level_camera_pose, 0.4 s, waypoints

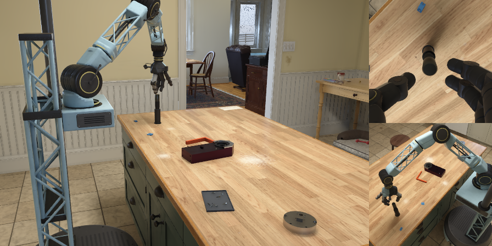R -166 374 2178, -2 100 5, 40 -4 92, 49, tips 0 -37 176, 30 35 178, 0 35 178, -30 125 157. Camera 1362, 0 26 96, 100 0 0
R459594795498600505540496592049t500500500i500500500m500500500r500500500

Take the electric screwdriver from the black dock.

R459604794498600505540496592050t500499500m500501500
